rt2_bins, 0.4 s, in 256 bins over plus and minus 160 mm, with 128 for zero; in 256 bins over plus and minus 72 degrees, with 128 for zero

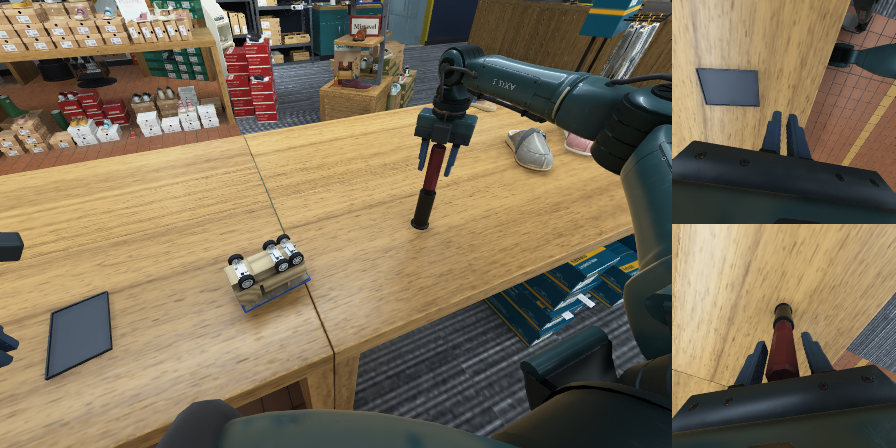R 545 -461 176, -1 0 -100, -76 -64 1, 48. L 401 285 173, 0 0 -100, -100 0 0, 9. Base. Head -23 42. Camera 107 -32 515, 69 -29 -67, -39 -92 0

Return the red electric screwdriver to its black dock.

0 129 128 182 128 128 128 144 128 128 128 128 128 128 233 128 128 128 128 128
